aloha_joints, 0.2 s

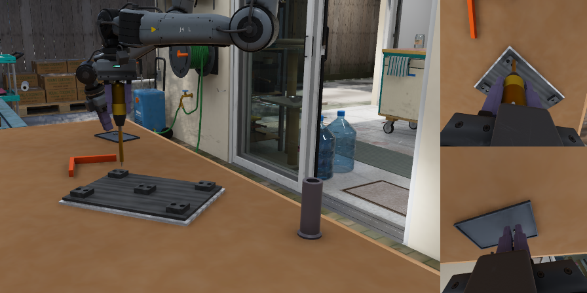R joints 1 15 25 60 -8 -79 -36, 291 -526 38, -28 -8 -96, 29 -96 -1, 8. L joints 0 -3 -37 94 -27 -97 -37, 327 -29 191, 0 2 -100, -98 19 0, 35. Torso joints 648. Base. Camera 517 1144 400, -36 -90 -26, -93 37 1
[0.001, -0.054, -0.646, 1.642, -0.476, -1.696, -0.642, 0.38, 0.016, 0.260, 0.430, 1.041, -0.140, -1.382, -0.635, 0.08, 0.648, 0.000, 0.000, 0.000]

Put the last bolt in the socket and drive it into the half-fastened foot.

[-0.013, -0.039, -0.615, 1.656, -0.486, -1.688, -0.663, 0.27, -0.013, 0.257, 0.453, 1.059, -0.151, -1.374, -0.642, 0.09, 0.648, 0.000, 0.000, 0.000]
